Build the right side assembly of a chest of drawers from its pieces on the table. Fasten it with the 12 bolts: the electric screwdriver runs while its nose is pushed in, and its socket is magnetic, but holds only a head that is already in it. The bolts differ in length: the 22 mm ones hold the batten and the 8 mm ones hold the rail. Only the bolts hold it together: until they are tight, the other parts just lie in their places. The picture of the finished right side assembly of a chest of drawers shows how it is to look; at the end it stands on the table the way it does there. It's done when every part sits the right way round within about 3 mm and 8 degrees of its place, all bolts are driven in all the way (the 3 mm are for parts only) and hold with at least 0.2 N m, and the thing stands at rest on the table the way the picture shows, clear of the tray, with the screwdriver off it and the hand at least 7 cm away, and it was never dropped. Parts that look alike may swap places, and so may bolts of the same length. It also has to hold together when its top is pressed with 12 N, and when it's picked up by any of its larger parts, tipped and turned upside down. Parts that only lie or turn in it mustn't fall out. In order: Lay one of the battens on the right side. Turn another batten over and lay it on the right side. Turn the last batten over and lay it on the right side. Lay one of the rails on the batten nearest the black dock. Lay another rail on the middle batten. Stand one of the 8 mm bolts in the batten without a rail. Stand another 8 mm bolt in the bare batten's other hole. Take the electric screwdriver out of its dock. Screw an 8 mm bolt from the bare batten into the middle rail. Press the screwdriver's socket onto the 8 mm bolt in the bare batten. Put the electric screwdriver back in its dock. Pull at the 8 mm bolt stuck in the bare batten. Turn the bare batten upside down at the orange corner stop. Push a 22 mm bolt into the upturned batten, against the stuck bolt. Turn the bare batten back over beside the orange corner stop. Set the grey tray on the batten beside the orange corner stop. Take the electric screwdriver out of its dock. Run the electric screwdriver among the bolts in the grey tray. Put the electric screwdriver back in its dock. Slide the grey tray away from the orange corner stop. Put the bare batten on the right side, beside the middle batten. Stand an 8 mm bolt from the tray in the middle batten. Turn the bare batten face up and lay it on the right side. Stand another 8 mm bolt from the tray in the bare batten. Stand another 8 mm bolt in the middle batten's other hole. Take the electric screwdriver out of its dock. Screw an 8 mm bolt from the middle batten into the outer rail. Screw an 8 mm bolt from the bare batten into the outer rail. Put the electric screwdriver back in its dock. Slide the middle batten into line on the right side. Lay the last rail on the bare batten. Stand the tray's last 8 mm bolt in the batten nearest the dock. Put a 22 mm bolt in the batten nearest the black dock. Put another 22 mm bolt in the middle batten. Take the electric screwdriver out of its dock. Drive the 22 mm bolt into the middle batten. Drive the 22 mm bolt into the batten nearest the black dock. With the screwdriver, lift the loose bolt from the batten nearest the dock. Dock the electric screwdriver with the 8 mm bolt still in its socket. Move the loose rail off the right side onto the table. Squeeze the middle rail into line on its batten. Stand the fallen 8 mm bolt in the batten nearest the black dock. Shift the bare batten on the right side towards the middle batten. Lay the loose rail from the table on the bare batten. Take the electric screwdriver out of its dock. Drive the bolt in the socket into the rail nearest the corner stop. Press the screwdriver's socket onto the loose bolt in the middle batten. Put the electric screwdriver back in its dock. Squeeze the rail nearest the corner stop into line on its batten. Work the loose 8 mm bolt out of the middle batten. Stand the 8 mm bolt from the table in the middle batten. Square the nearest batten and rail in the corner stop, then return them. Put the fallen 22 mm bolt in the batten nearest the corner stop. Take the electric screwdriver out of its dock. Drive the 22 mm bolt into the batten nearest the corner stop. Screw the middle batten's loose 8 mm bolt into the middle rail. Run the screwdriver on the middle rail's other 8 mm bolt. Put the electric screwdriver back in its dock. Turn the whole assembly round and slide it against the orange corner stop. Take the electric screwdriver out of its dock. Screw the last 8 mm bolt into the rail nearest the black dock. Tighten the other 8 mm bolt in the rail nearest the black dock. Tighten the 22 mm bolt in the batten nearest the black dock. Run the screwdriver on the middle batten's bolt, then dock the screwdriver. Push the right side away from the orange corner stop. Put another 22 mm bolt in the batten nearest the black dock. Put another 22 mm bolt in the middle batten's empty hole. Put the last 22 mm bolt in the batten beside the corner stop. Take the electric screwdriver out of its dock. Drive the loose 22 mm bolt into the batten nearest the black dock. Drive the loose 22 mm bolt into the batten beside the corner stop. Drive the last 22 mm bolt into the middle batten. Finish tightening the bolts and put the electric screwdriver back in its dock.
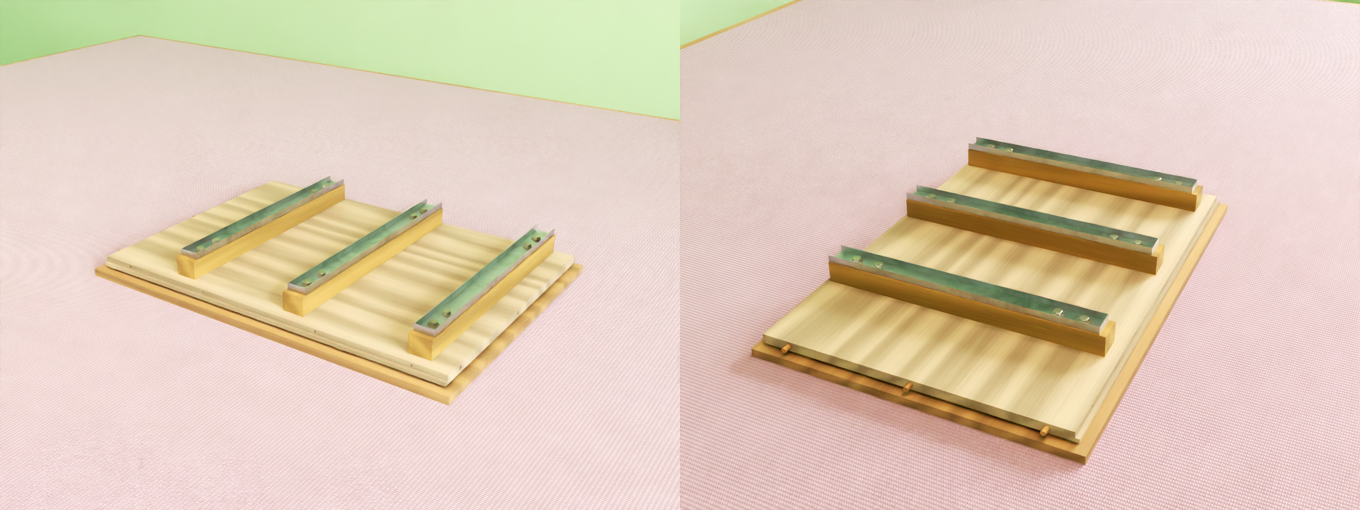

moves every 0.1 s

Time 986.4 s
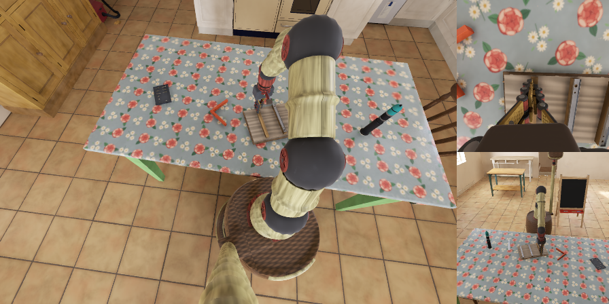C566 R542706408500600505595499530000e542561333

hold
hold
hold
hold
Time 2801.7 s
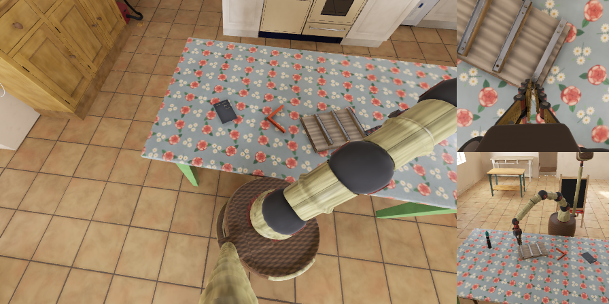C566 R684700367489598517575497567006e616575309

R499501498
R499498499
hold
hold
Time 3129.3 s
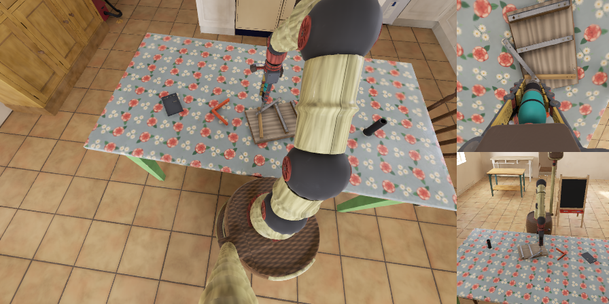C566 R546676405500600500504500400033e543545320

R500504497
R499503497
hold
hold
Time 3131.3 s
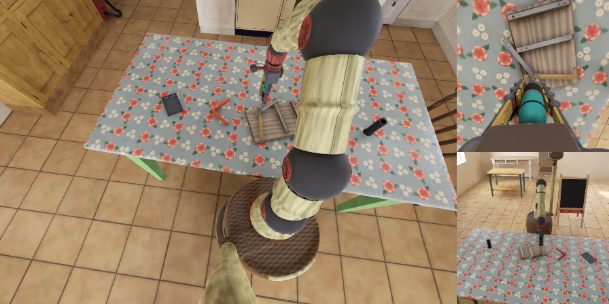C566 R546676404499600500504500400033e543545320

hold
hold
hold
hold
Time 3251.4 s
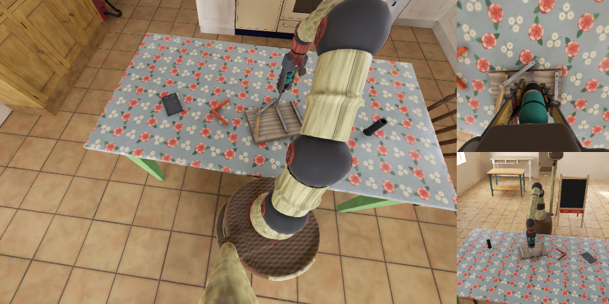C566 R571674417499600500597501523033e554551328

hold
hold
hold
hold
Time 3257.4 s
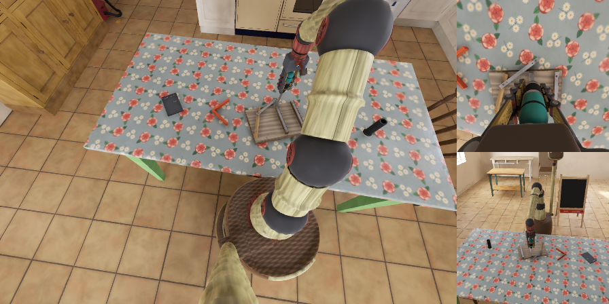C566 R572673417498600500597502523033e555551328

hold
hold
hold
hold
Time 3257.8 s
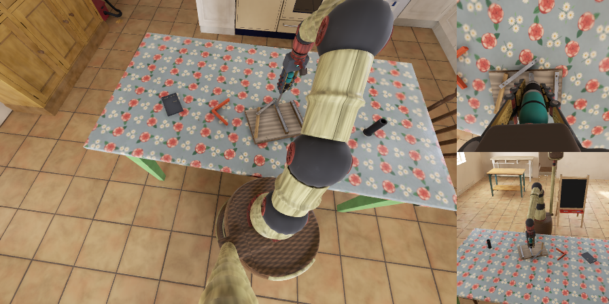C566 R572673417498600500597502523033e555551328

hold
hold
hold
hold
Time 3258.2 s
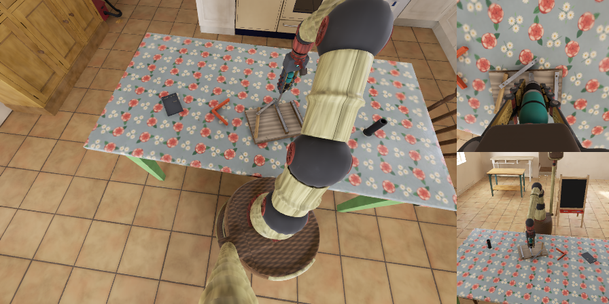C566 R572673417498600500597502523033e555551328

hold
hold
hold
hold
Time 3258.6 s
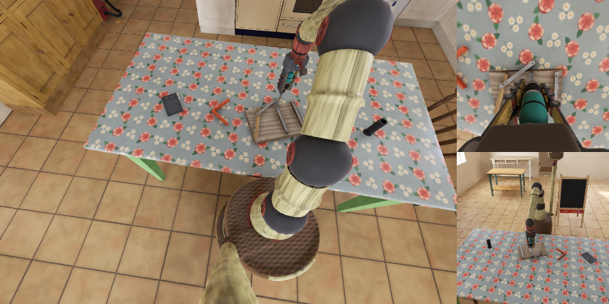C566 R572673417498600500597502523033e555551328

hold
hold
hold
hold
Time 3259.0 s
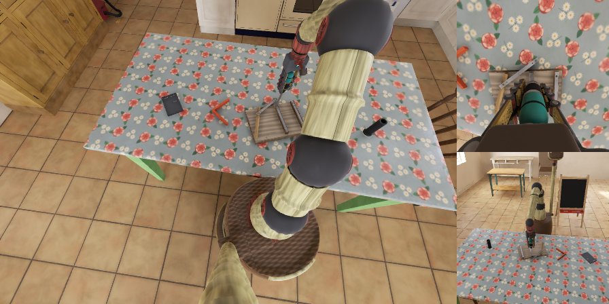C566 R572673417498600500597502523033e555551328

hold
hold
hold
hold
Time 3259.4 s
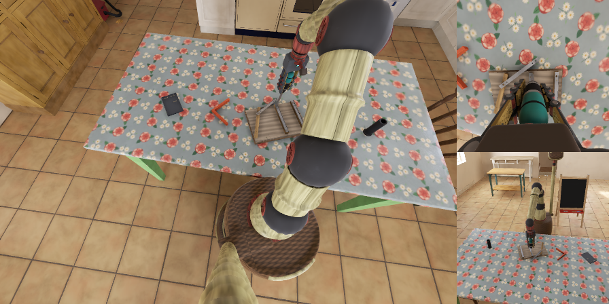C566 R572673417498600500597502523033e555551328

hold
hold
hold
hold
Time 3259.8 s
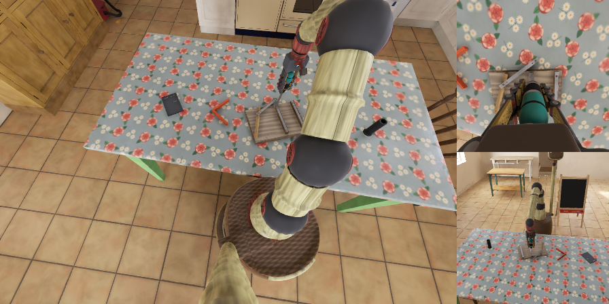C566 R572673417498600500597502523033e555551328

hold
hold
hold
hold
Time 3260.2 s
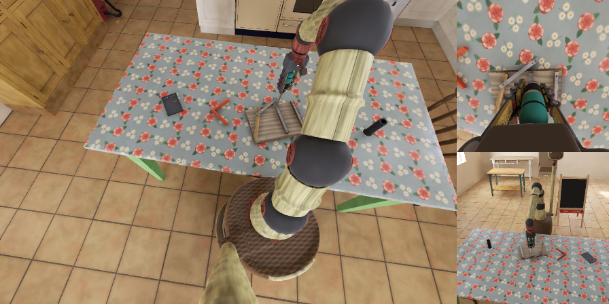C566 R572673417498600500597502523033e555551328

hold
hold
hold
hold
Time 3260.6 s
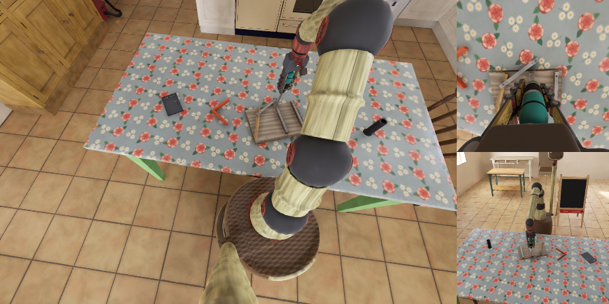C566 R572673417498600500597502523033e555551328

hold
hold
hold
hold
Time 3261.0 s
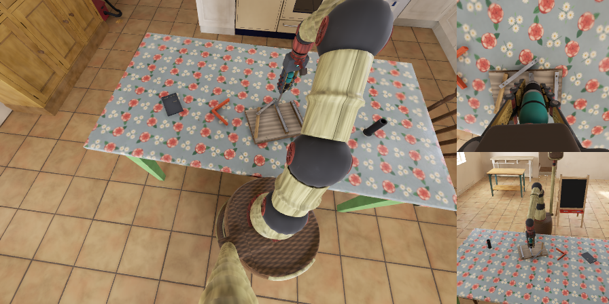C566 R572673417498600500597501523033e555551328

hold
hold
hold
hold
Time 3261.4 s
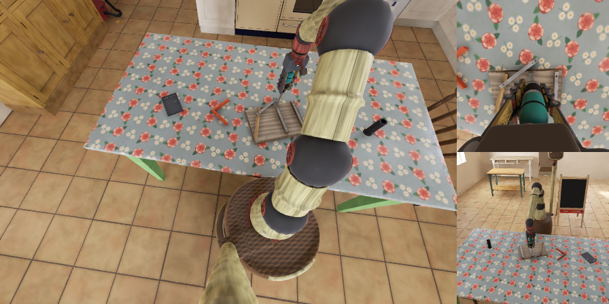C566 R572673417498600500597501523033e555551328

hold
hold
hold
hold
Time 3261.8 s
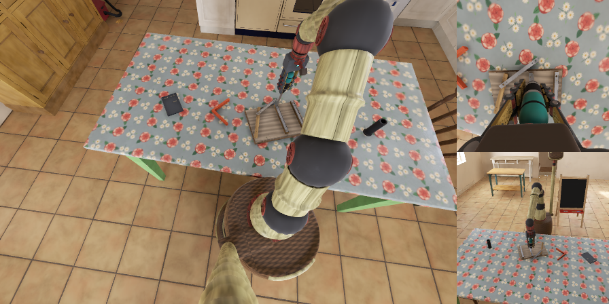C566 R572673417498600500597501523033e555551328

hold
hold
hold
hold
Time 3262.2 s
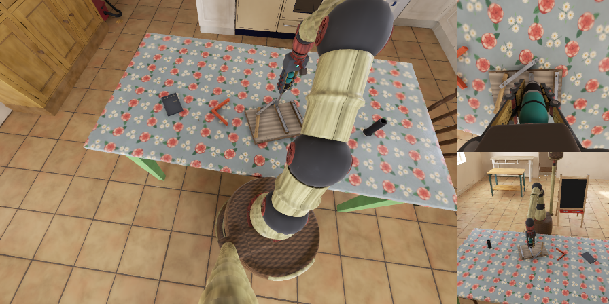C566 R572673417498600500597501523033e555551328

hold
hold
hold
hold
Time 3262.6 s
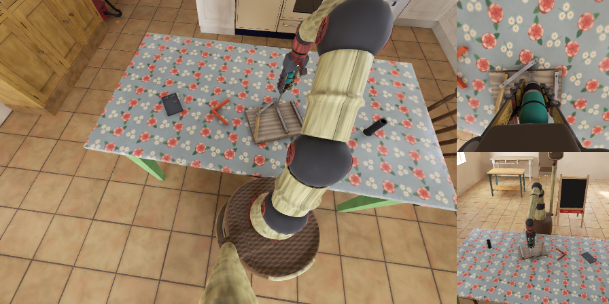C566 R572673417498600500597501523033e555551328

hold
hold
hold
hold
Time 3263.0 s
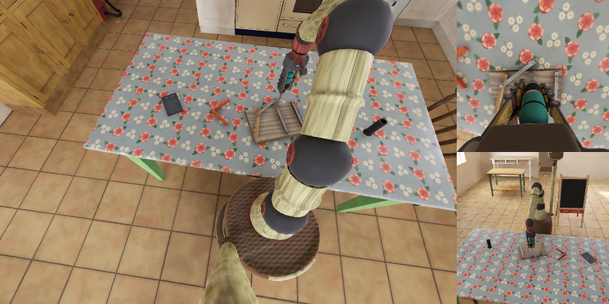C566 R572673417498600500597501523033e555551328

hold
hold
hold
R501497500
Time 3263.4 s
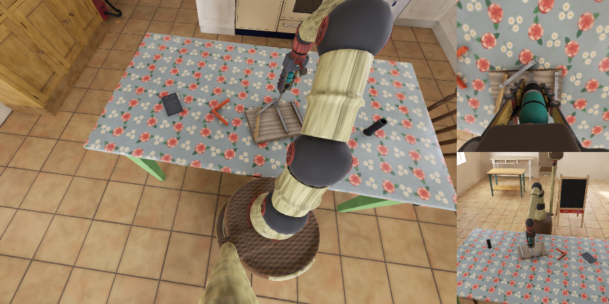C566 R572673417498600500597501523033e555551328

hold
hold
hold
hold
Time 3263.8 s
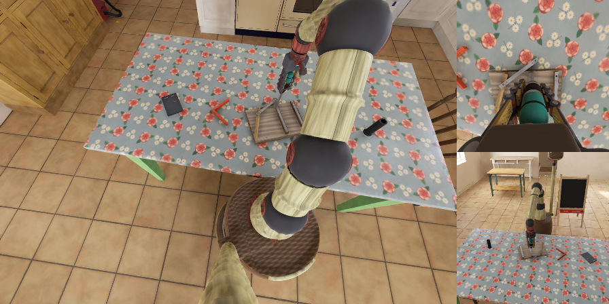C566 R571673417499600500597501523033e555551328

hold
R500497499
R499497499
R498497499
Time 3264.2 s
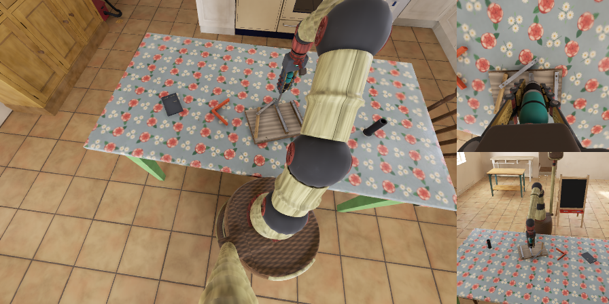C566 R571673417499600500597500522033e554551328

R498497499
R497496498
R497495498
R497493498
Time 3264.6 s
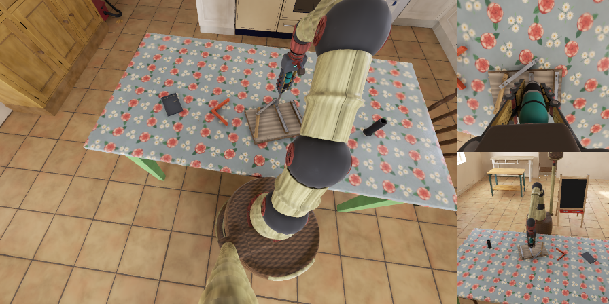C566 R570673417501600501597499523033e553550327

R498490498
R498486499
R500482499
R504479498500502500500
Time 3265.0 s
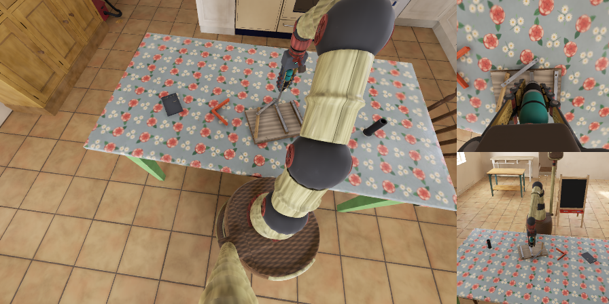C566 R570669417501600501597499523033e553548325

R510478496500505500500
R520479493500509500500
R529481489500512500500
R538485485500516500500
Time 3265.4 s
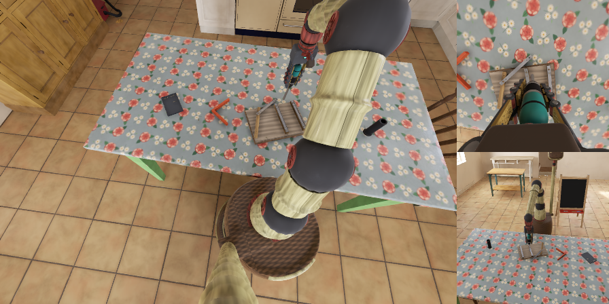C566 R578661414501600501599499511033e556546322

R544487483500519499500
R547489483500520499500
R548490483500521499500
R547490483500521499500
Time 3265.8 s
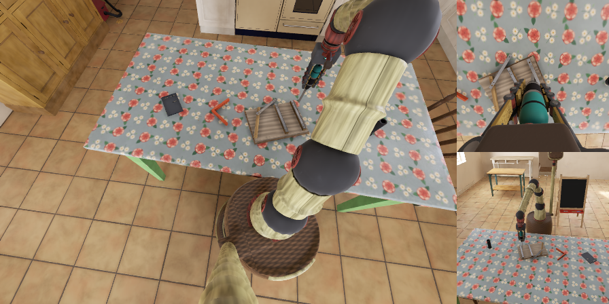C566 R598657408501600500598499481033e563545318

R547489483500521499500
R548488483500520499500
R549489482500520500500
R548490481500521500500
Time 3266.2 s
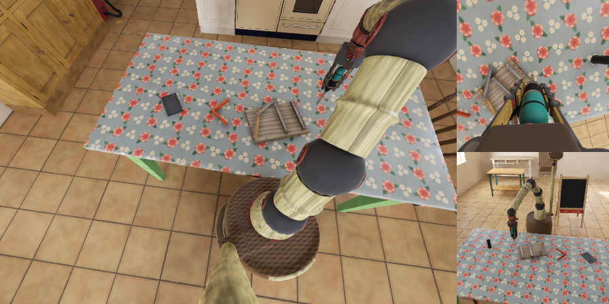C566 R619654401501600500588500453033e571545315

R547491481500521499500
R547490481500521499500
R548489481500520499500
R548489482499520499500
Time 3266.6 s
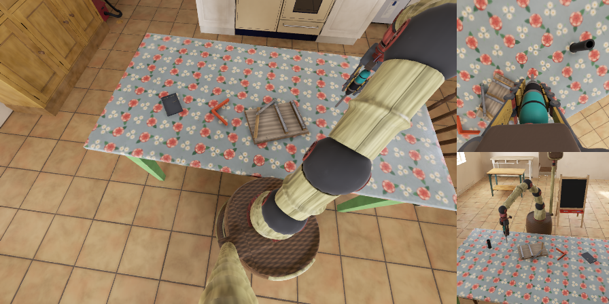C566 R639651393500600500569500428033e579547314

R548490482499521499500
R548489482500521499500
R549489481500520499500
R547490481500519499500
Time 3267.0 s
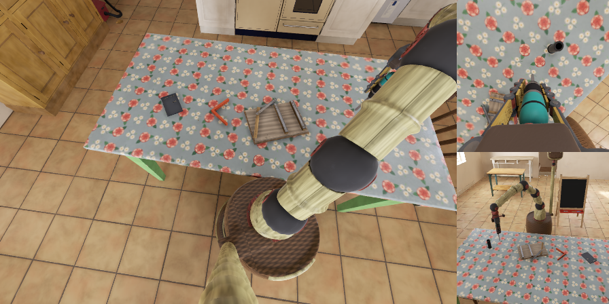C566 R660647386500600499544499410033e589551313

R545491483500517499500
R541493485500513499500
R538495486500509499500
R534498487500506499500
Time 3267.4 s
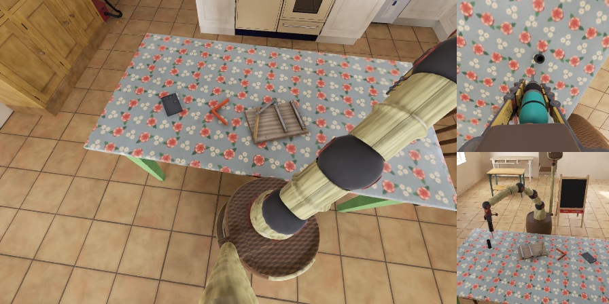C566 R676645380500600499526499404033e599557313

R531499488
R525499491
R520500493
R513499495
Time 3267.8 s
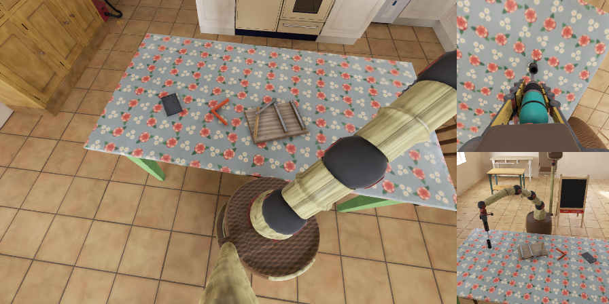C566 R690647376501600499523499403033e606563314

R507498496
hold
R500497498
hold
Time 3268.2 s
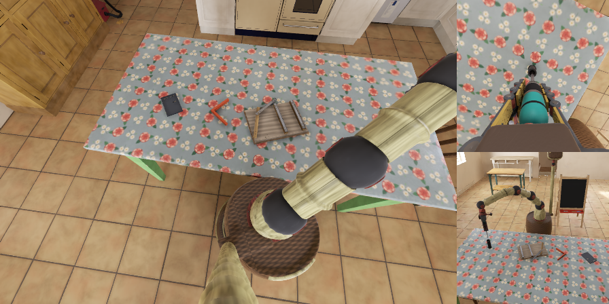C566 R692647375501600499523499403033e607564314

hold
hold
hold
hold
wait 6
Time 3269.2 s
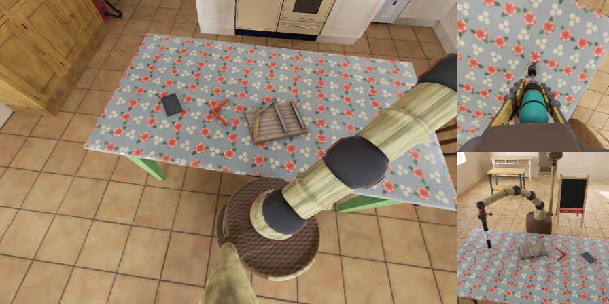C566 R692647375501600499523499403033e607564314

hold
hold
hold
hold
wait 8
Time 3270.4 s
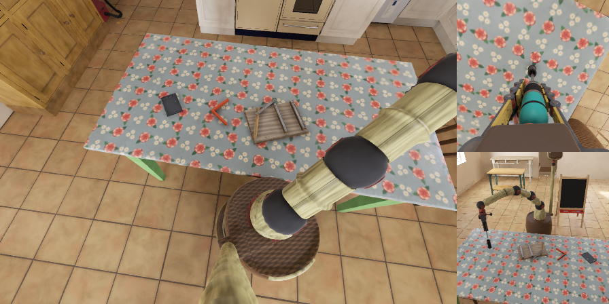C566 R692647375501600499523499403033e607564314

hold
hold
hold
hold
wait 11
